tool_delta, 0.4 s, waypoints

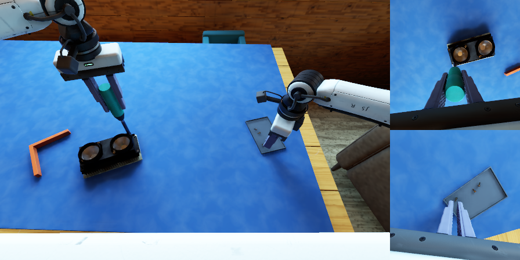R 256 566 330, 0 100 0, 50 0 87, 10. L -227 401 355, 0 100 -1, -97 0 -24, 33. Base. Head 0 56. Camera 603, 0 83 56, 100 0 0

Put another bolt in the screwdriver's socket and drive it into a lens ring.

R500500500 L502502499500500500467 B500500501
